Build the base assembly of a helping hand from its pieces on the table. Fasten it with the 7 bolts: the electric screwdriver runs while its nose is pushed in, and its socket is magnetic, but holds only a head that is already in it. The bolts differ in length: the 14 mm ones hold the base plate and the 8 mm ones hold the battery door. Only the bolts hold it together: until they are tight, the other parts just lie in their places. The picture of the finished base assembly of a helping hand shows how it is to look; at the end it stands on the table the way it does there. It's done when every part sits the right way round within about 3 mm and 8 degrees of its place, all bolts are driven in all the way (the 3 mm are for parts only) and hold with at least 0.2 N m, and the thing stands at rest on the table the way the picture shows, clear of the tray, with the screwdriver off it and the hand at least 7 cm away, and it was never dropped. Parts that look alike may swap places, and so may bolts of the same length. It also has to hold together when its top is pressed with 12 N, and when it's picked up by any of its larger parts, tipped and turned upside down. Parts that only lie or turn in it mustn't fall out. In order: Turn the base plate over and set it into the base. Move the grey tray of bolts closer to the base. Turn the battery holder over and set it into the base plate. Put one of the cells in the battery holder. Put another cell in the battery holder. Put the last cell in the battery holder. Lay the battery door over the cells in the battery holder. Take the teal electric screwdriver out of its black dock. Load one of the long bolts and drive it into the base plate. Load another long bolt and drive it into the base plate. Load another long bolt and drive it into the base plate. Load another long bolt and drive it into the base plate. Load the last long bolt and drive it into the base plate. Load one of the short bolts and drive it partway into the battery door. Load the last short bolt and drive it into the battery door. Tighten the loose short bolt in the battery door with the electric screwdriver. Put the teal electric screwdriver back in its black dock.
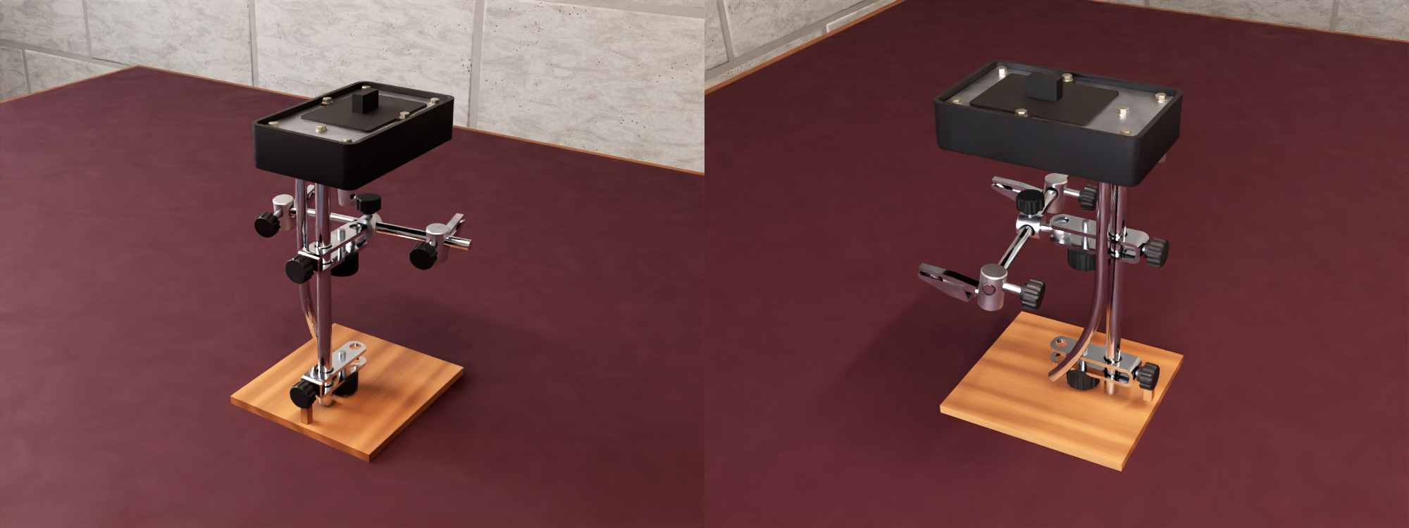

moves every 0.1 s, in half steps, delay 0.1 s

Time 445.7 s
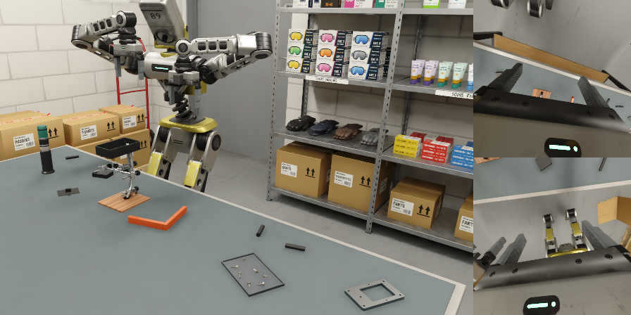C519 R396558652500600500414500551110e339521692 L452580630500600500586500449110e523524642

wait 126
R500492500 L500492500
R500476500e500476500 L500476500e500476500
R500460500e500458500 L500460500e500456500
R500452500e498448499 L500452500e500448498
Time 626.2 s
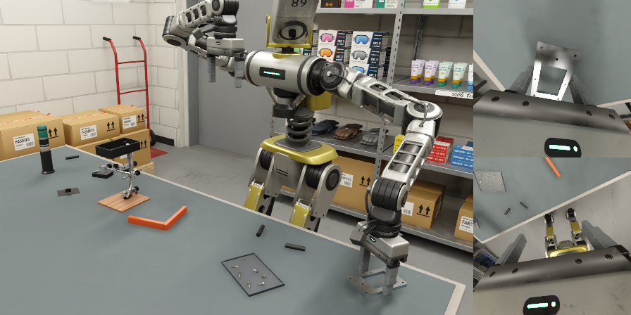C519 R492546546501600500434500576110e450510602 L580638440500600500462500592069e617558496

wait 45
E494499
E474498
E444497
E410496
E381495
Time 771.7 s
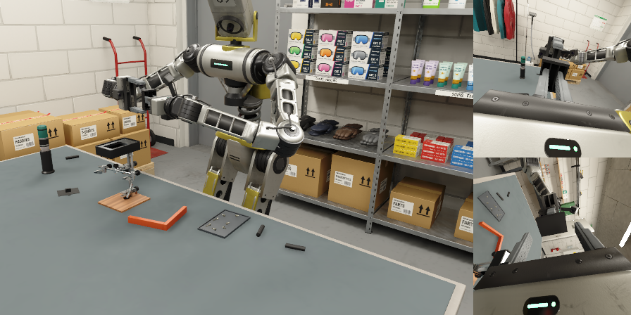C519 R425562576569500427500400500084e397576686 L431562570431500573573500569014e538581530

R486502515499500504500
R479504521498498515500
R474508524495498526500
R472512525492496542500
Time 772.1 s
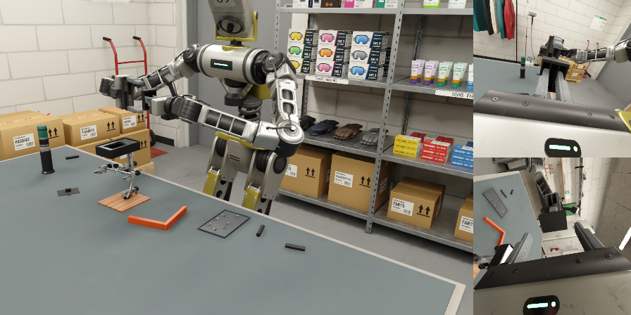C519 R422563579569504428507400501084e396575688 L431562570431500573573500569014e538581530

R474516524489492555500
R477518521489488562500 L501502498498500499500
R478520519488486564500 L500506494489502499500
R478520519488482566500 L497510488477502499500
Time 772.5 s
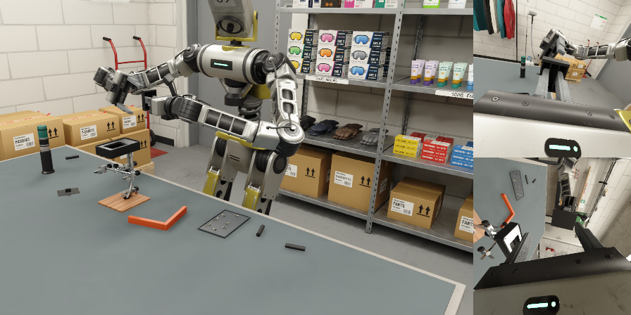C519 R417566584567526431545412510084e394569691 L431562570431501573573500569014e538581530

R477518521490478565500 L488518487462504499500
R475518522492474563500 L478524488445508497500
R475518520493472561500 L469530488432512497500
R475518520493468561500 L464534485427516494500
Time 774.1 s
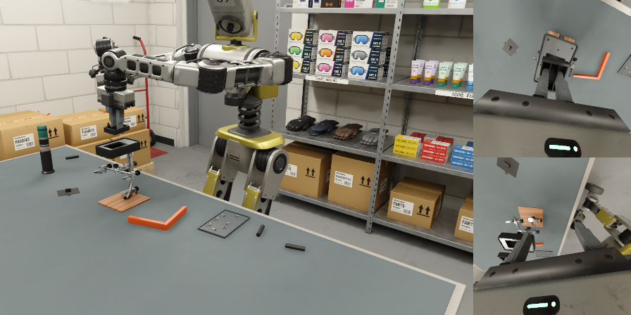C519 R395580603514598487524509597084e387553678 L407585556496600506586506449014e482540541

R480508516515458523500e494460495 L494526495492510494500
R485504513511470516500 L498518499498504499500
R492502509507482510500e499482498 L498514501
hold
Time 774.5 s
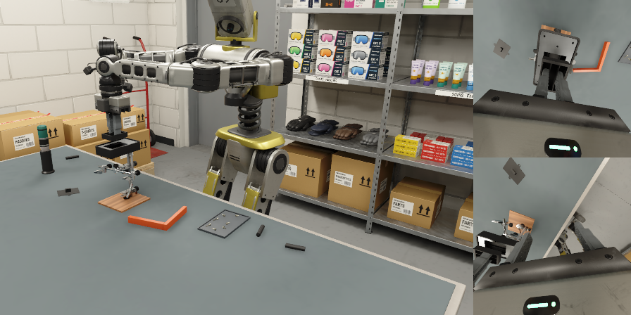C519 R391581607501600499496501600084e386545677 L406590555500600500582499443014e477540546

hold
R500502500
hold
hold
hold
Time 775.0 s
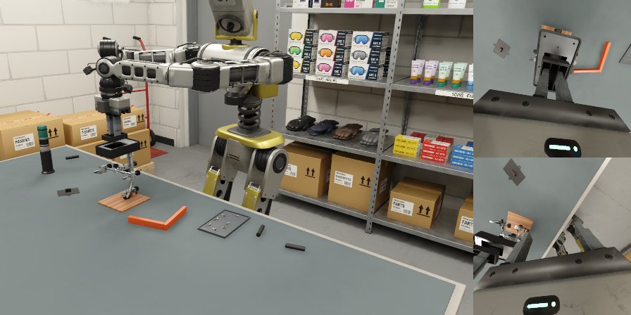C519 R391582607500600500494500600084e386544677 L406591555500600500582500443014e477540546

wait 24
L500500500499500504500
L500500500497498509500
L500500500496498514500
L499502498495498518500
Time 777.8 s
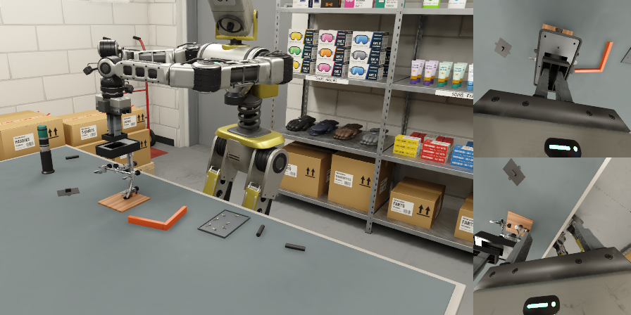C519 R391582607500600500494500600084e386544677 L406591556497600499583502444014e479540544

L499506498495498518500
L500508500498498513500
L498510501
L500512500499500502500
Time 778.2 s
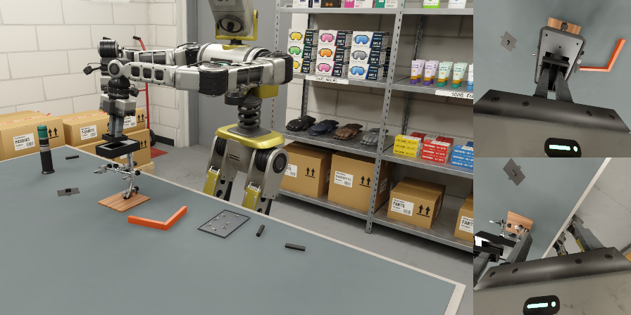C519 R391582607500600500494500600084e386544677 L406592555485599495583510445014e483542539

L500510500
hold
hold
hold
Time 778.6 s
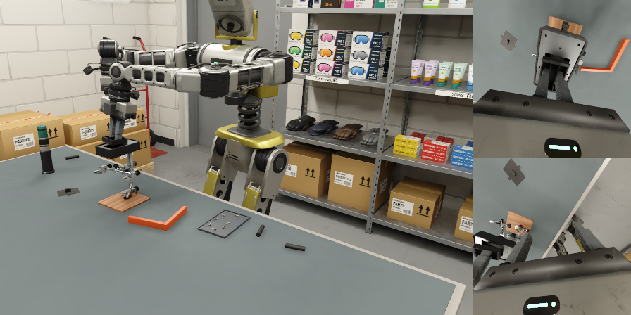C519 R391582607500600500494500600084e386544677 L406593555484599495583510445014e484543539

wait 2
L500502500
hold
L500506500
L500506500
L500506500
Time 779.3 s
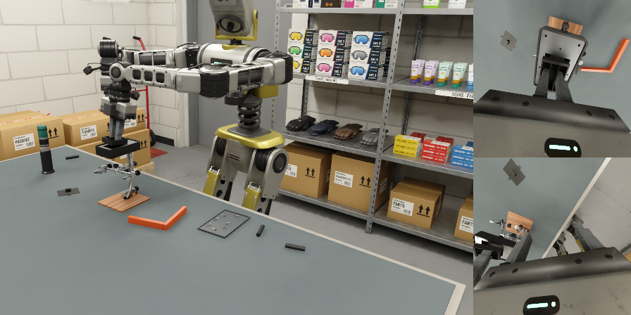C519 R391582607500600500494500600084e386544677 L406594555484599495583510445014e484543539

L500504500
L502504499
L504502499
L503500497
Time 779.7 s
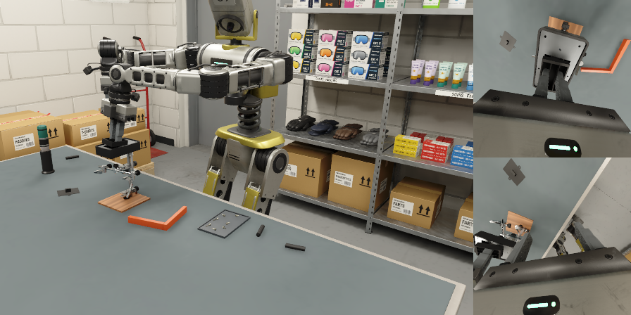C519 R391582607500600500494500600084e386544677 L406595555484599495583510445014e484543539

hold
L500500500498500499500
L500502500496500495500
L498502501496500493500
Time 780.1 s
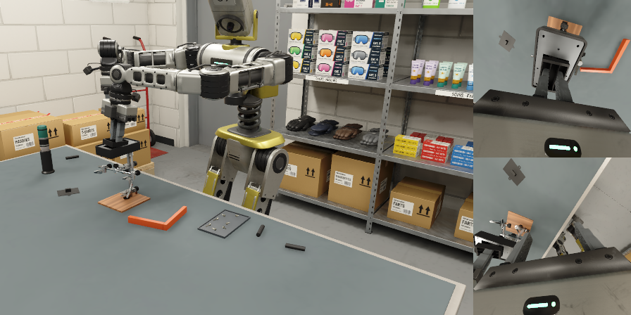C519 R391582607500600500494500600084e386544677 L406595555484599494583510445014e484543539

L498502501496500493500
L500502500494500493500
L500502500494500493500
L500502500496500493500
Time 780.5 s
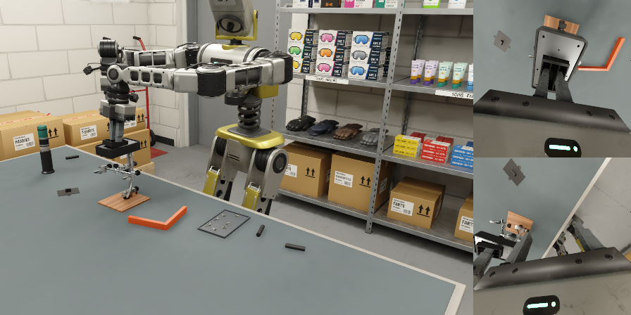C519 R391582607500600500494500600084e386544677 L406596555490599491583504444014e481542541

L501502502
L501502504
L503500503
hold
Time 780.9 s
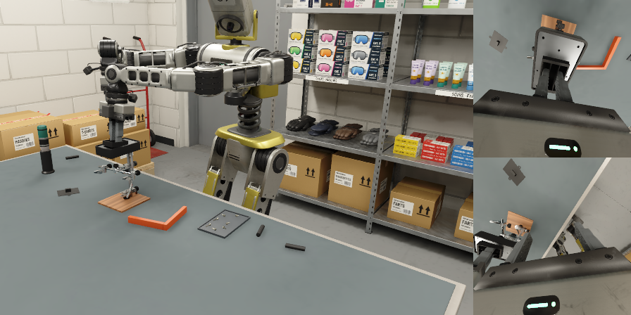C519 R391582607500600500494500600084e386544677 L406596555493599489583500444014e480542543

L501502502503498497500
L500504500505500496500
L501504502507500496500
L501504502507500496500
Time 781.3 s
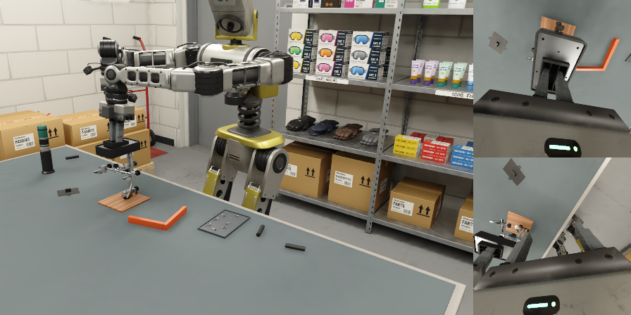C519 R391582607500600500494500600084e386544677 L406596556494599491583500444014e480542543

L499504502507500496500
L501504502507500496500
L500504500505500496500
L500506500
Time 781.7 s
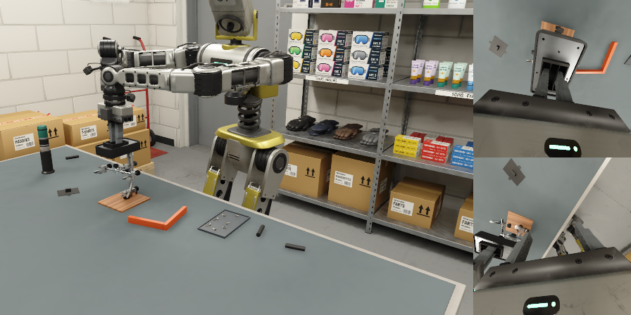C519 R391582607500600500494500600084e386544677 L406597556497600496583500445014e479543544

L500508500501500498500
L500508500
L500508500504500499500
L500508500504500499500
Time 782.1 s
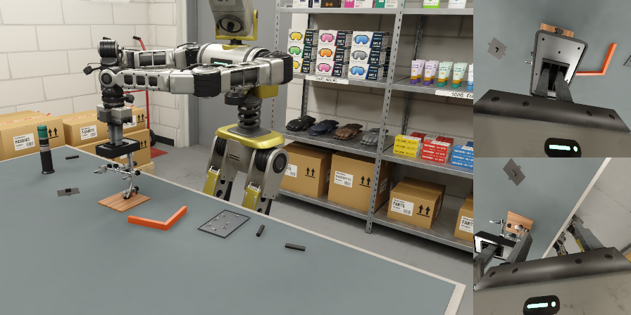C519 R391582607500600500494500600084e386544677 L406599556499600498583500444014e478544545

L500506500
L500506500
L499506498
L499508498
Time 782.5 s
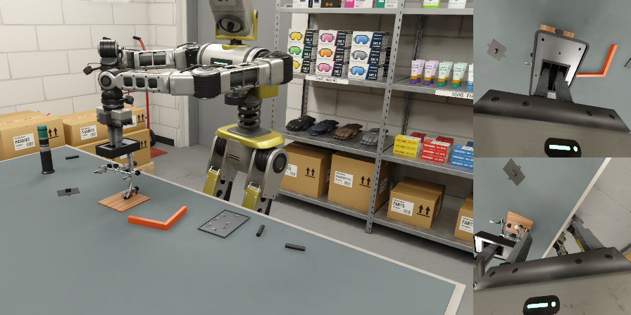C519 R391582607500600500494500600084e386544677 L406600556500600499583500444014e478545546

L499508498499500498500
L500500500500500500500
hold
hold
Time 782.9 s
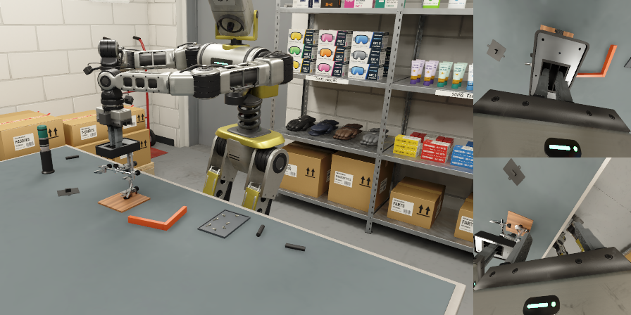C519 R391582607500600500494500600084e386544677 L406600556500600500583500444014e478545546

hold
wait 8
L500500500500500500514
L500500500500500500503
hold
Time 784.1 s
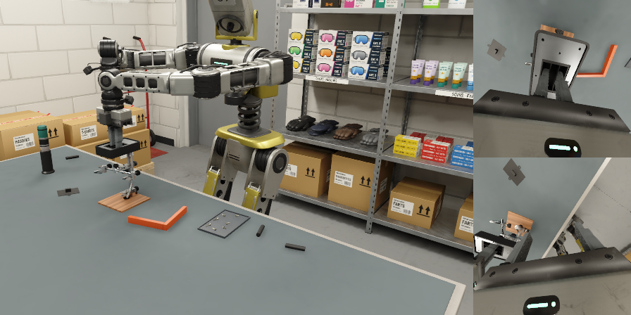C519 R391582607500600500494500600084e386544677 L406600556500600500583500444019e478545546

L500498500
L500492500
L500480500499500498493
L500472500499500498504
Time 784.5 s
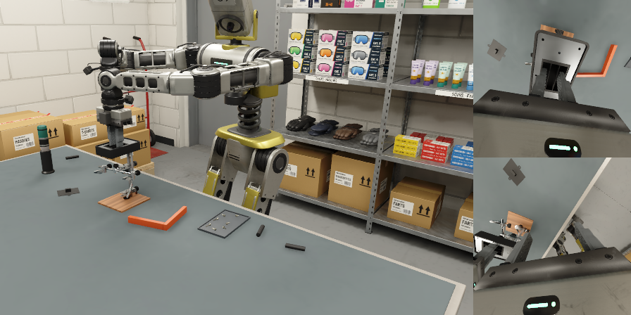C519 R391582607500600500494500600084e386544677 L406599556500600500583500444022e478544546

L500472500
L500480500
L500490500
L500496500
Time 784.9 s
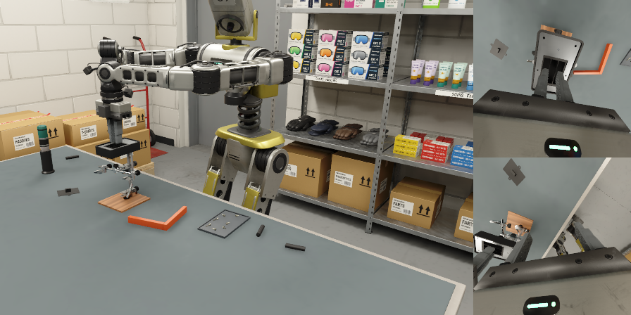C519 R391582607500600500494500600084e386544677 L406594556500600500583499444016e477542546

L500500500500500500504
L500500500
L500500500500500500497
hold
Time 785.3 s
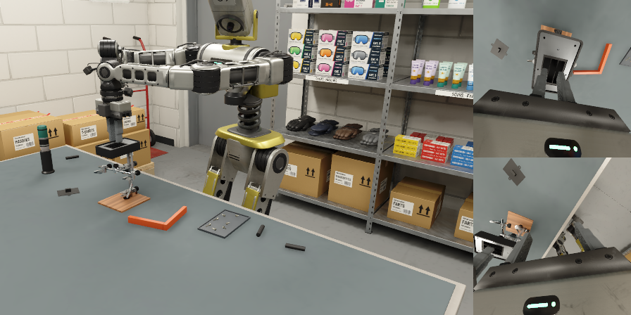C519 R391582607500600500494500600084e386544677 L406594556500600500583499444020e477541546

hold
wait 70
L503496497
L508494493500498500540
L523492485500498500540
